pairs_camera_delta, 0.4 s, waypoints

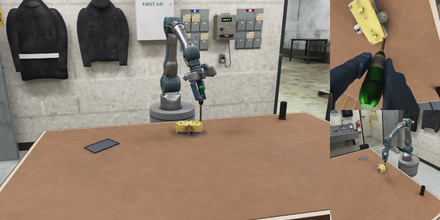R 210 -68 1493, 25 97 6, 68 -22 70, 30. Base. Camera 550, -2 -96 -28

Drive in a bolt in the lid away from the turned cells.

position x=-2 y=+1 z=-2 grip=-29
